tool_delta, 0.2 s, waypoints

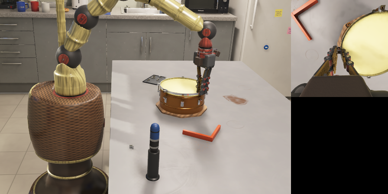R 280 561 1444, 0 100 0, -63 0 78, 15. Base. Camera 694, 1 39 92, 100 -3 0

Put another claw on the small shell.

R500500500499500499509 B500499500
